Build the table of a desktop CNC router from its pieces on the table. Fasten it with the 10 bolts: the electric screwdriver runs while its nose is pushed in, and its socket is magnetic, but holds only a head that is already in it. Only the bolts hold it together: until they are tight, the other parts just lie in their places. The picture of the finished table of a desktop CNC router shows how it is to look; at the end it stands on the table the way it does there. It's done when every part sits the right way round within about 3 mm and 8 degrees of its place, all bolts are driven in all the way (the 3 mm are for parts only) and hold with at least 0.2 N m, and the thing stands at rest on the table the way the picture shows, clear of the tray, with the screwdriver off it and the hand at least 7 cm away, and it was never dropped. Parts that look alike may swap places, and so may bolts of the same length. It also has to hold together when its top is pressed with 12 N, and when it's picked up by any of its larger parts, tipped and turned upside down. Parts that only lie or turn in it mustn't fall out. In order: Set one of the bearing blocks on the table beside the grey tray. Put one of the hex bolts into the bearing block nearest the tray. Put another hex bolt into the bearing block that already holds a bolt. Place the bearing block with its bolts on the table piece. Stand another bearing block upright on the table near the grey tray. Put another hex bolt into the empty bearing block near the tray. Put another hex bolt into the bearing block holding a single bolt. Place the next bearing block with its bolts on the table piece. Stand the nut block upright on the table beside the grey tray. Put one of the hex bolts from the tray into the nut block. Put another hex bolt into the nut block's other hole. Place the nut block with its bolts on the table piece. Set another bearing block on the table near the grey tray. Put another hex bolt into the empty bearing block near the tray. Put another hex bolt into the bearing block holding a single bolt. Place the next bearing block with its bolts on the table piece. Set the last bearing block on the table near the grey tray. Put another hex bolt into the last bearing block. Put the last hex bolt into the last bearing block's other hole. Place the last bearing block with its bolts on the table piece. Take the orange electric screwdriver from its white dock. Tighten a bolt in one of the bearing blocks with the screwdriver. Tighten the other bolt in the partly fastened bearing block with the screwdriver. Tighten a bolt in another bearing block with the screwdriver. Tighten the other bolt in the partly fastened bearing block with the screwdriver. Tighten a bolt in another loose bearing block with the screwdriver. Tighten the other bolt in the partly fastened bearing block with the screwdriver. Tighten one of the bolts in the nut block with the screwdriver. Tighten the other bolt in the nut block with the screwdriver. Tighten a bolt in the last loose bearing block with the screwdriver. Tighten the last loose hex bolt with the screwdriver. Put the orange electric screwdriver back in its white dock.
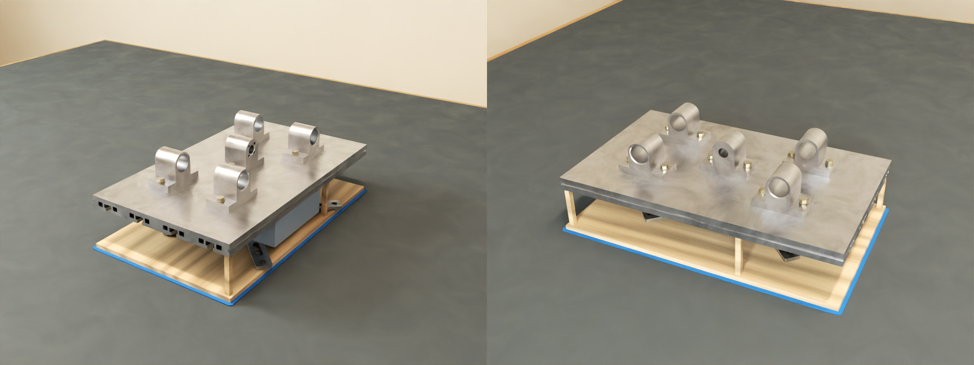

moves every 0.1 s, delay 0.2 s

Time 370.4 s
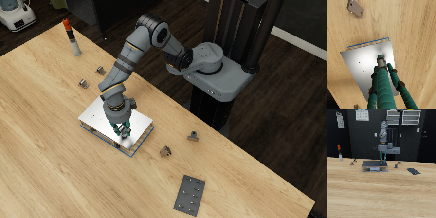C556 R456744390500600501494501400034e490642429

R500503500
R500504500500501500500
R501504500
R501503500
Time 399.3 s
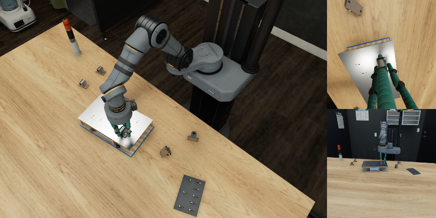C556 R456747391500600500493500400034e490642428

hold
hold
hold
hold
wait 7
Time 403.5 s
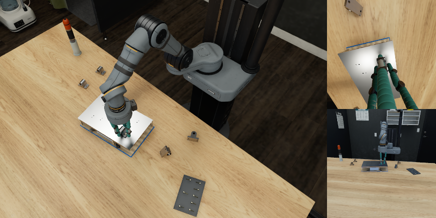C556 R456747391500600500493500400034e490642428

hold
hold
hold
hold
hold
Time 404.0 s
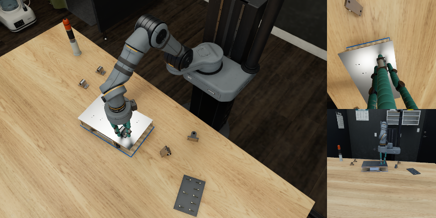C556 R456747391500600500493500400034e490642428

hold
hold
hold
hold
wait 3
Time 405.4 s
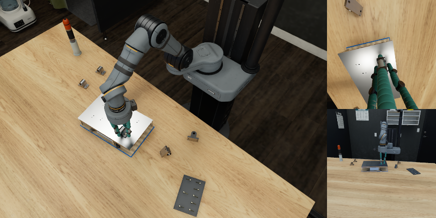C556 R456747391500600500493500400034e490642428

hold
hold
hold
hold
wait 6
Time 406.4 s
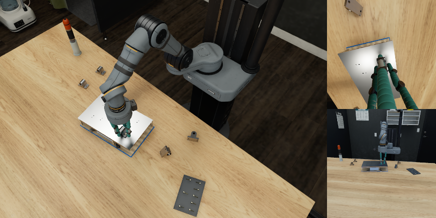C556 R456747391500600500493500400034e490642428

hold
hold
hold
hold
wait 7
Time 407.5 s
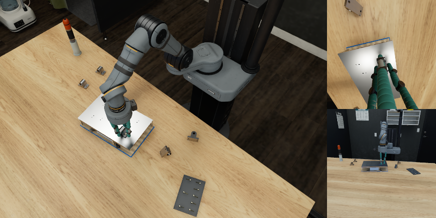C556 R456747391500600500493500400034e490642428

hold
hold
hold
hold
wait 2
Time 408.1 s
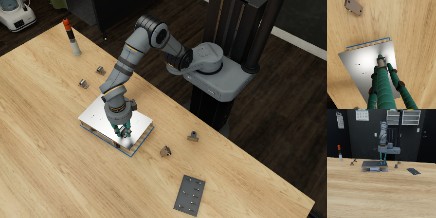C556 R456747391500600500493500400034e490642428

hold
hold
hold
hold
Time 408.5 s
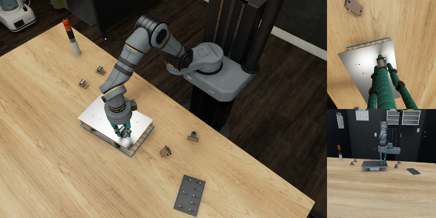C556 R456747391500600500493500400034e490642428

hold
hold
hold
hold
hold
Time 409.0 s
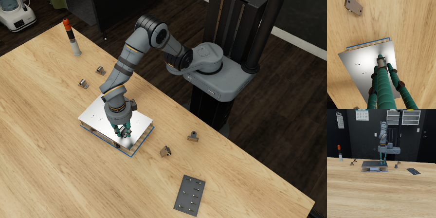C556 R456747391500600500493500400034e490642428

hold
hold
hold
hold
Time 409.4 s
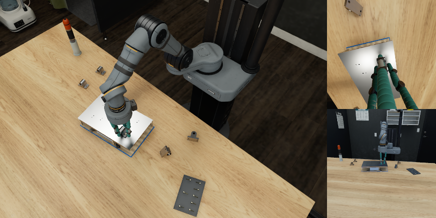C556 R456747391500600500493500400034e490642428

hold
hold
hold
hold
hold
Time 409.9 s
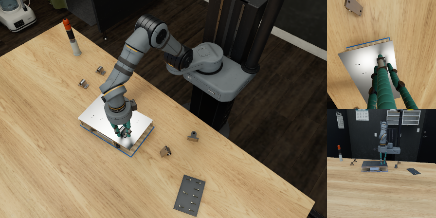C556 R456747391500600500493500400034e490642428

hold
hold
hold
hold
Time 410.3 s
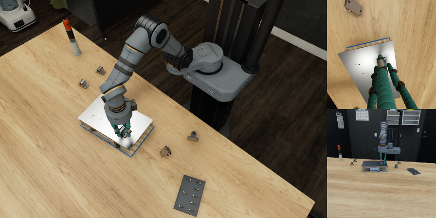C556 R456747391500600500493500400034e490642428

hold
hold
R500500500500500500515
R500500500500500500505
hold
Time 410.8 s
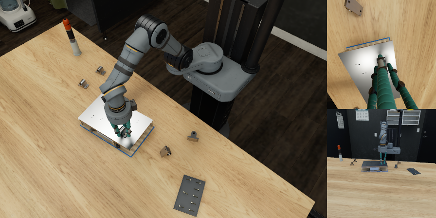C556 R456747391500600500493500400034e490642428

hold
R500500500500500500506
hold
hold
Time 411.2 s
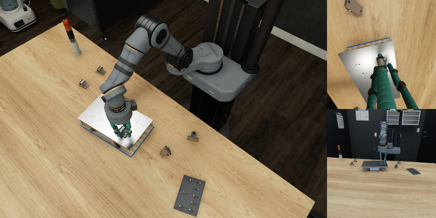C556 R456747391500600500493500400039e490642428

hold
R500498500
R500490500
R500479500
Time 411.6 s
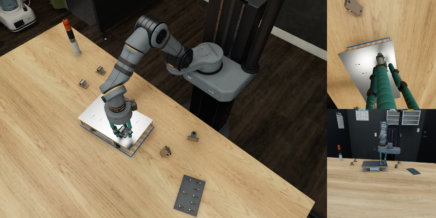C556 R456747391500600500493500400046e490642428

R499471500
R499471500
R499482500
hold
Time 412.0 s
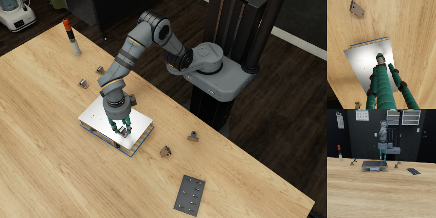C556 R456735391500600500493500400045e493640431

R500500500
hold
hold
hold
hold
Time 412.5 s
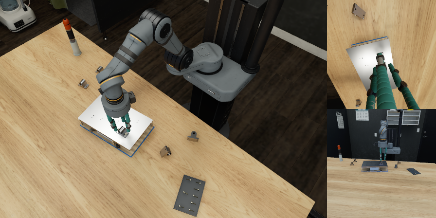C556 R456734391500600500493500400045e493639431

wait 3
R501500499 B500499500
R502500498 B500498500
R503500497 B500496500
R503500497 B500495500
R504500496 B500494500
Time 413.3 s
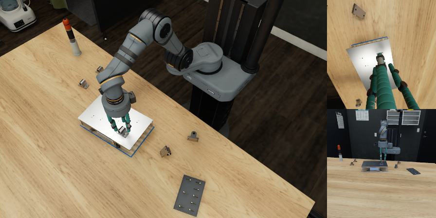C556 R456734391500600500493500400046e493639432

R505500495 B500493500
R507500494 B500491500
R507500493 B500490500
R507500493 B500490500
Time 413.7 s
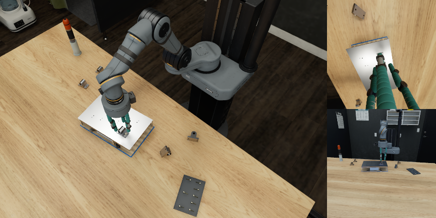C556 R456734390500600500493500400045e492639432

R509500492 B500489500
R510500491 B500488500
R510500491 B500487500
R510500491 B500486500
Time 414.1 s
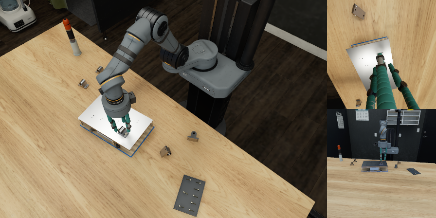C556 R456734390500600500493500400046e490639434

R511500490 B500485500
R511500490 B500485500
R511500490 B500484500
R512500489 B500484500
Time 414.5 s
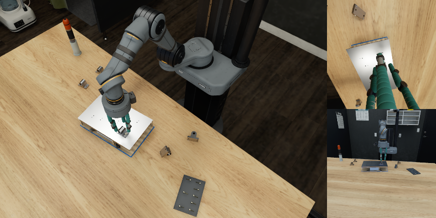C556 R456734390500600500493500400046e487639436

R512500489 B500484500
R512500488 B500484499
R513500488 B500483499
R513500489 B500483500
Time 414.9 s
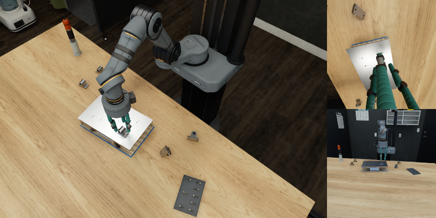C556 R456734390500600500493500400046e484640437

R512500489 B500483500
R512500489 B500483500
R512500489 B500484500
R512500489 B500484500
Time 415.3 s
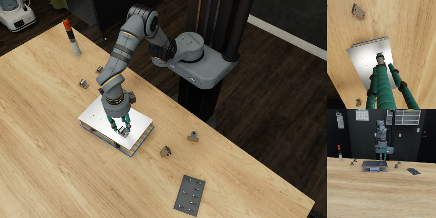C556 R456734390500600501493501400046e482640439

R512500489 B500484500
R511500490 B500485500
R510500491 B500486500
R511500490 B500486500
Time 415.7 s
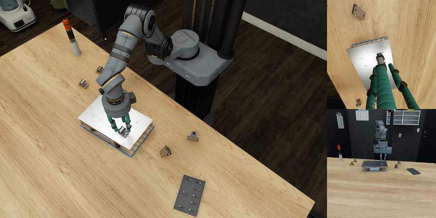C556 R456734391500600501493501400046e479641441

R510500490 B500487500
R508500492 B500488500
R508500492 B500489500
R508500493 B500489500
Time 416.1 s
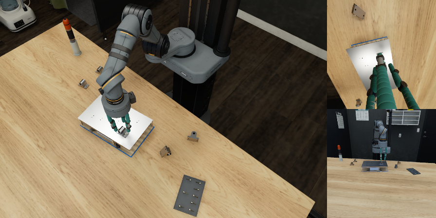C556 R456734390500600501493501400046e477641442

R507500494 B500490500
R506500494 B500492500
R506500495 B500493500
R505500496 B500494500
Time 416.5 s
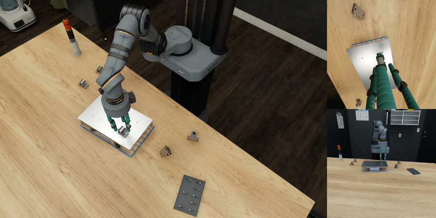C556 R456734391500600500493500400046e475642443

R503500497 B500495500
R502500498 B500497500
R502500498 B500498500
hold
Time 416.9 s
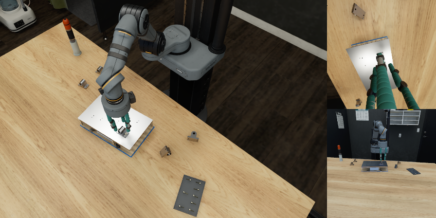C556 R456734391500600500493500400046e474642443

hold
hold
hold
hold
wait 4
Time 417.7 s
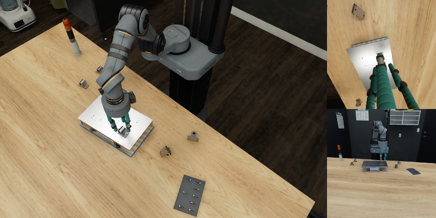C556 R456734390500600500493500400046e474642443

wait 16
R500500500500500500497
R502500500
R504501499500499501500
R510503497499497502500
R517505496499494503500
R529508494499489505500
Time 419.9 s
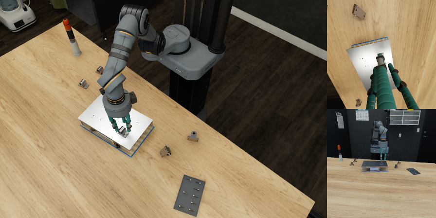C556 R458735390499600500495500400043e476642443

R539512492499484508500
R544514490499480511500
R545513490499477512500
R546512491500475513500
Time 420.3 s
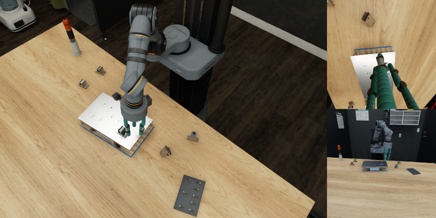C556 R471739387490599498513499401043e483640442

R546512492501474514500
R547514492502475515500
R546515491503478514500
R545514491504481512500
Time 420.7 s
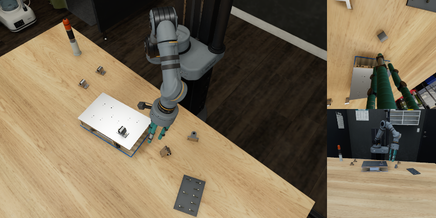C556 R494745382469595490553508415043e505641436

R541514491504485510500
R527515494502490507500
R511514495501495503500
R501510497
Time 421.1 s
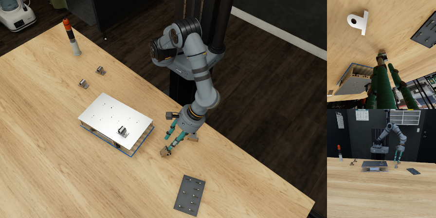C556 R510752378457589487568522431043e522648429

R498505499
R499502500499500500500
hold
hold
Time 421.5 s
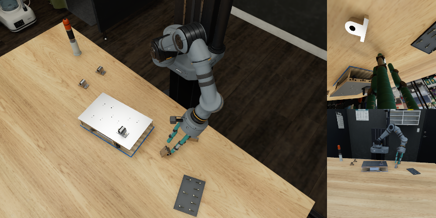C556 R511755378457589486569523432043e523649427

hold
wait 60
R499501500
R495508498
R491514497
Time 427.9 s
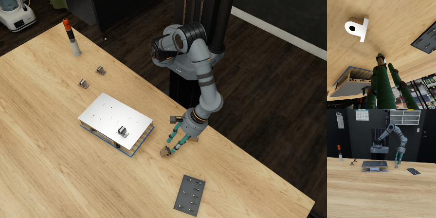C556 R510755378457589486569523431043e523649427

R491514497
R493511498
R496506499
R499502500
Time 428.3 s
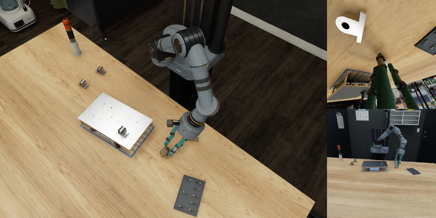C556 R507761377457589486569523431043e522652424

hold
R501500500500500500489
R500500500
hold
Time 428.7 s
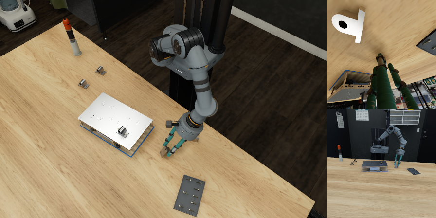C556 R507761377457589486569523431040e522653424

hold
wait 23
R500499500
R500497500
R500494500500501500500
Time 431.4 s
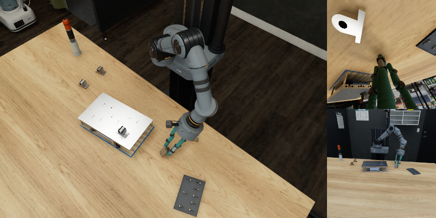C556 R507761377457589486569523431035e522653424

R501488500499502500500
R501486500496507501500
R500490500490518501500
R500494499485526501500
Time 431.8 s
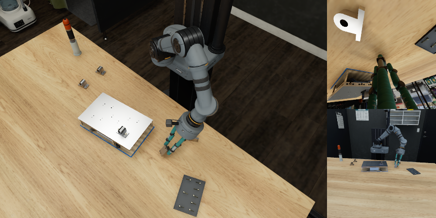C556 R507758376457589486568522430035e521651425

R500497500483528500500
R501497501482528500500
R500497501481528500500
R501498500481527500500
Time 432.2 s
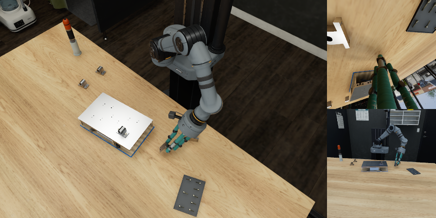C556 R507755377450585484535503406035e524652426

R501498500480527500500
R501498500480527499500
R501498500479526499500
R501498500479526499500
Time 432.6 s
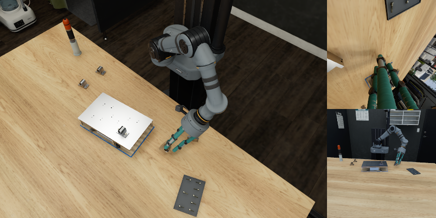C556 R507754377443580482494475403035e528654426

R501497500478525499500
R501497500478525499500
R500498500477524499500
R500498500476524498500
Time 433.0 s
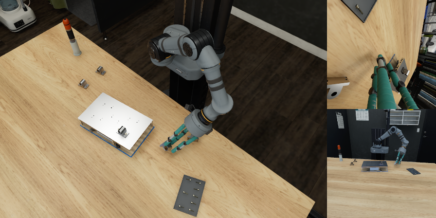C556 R508753377436575481460446426035e531657426

R500498500476523498500
R500497501476522498500
R501498500475522498500e504512502
R501498500475522498500
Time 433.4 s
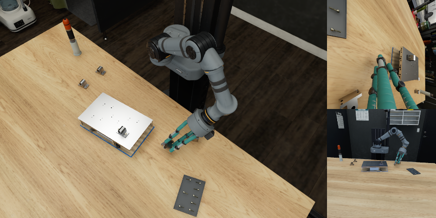C556 R508752377431569479440429462035e533660426

R500498500475521498500
R501498500474520498500
R501498501473520498500
R501499502473520497500
